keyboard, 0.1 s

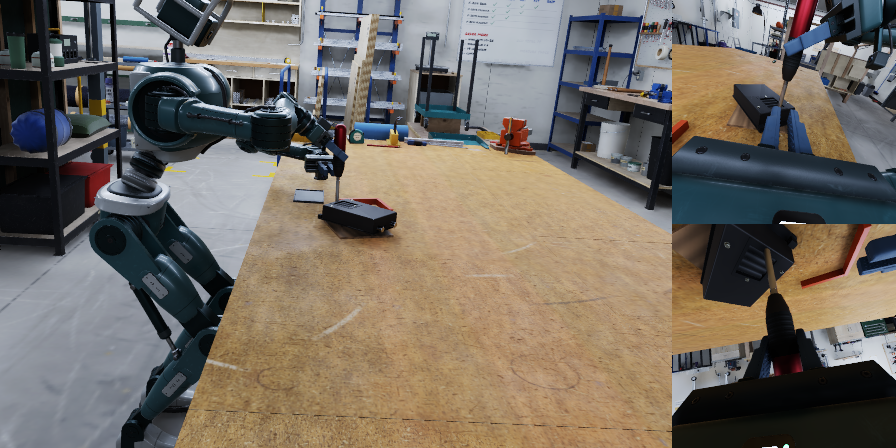R 36 317 1661, 78 61 15, -19 0 98, 33. L 4 395 1784, 21 4 -98, -98 -1 -21, 12. Base. Camera 511, 2 30 95, 100 -6 0

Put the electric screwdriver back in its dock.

R> x33
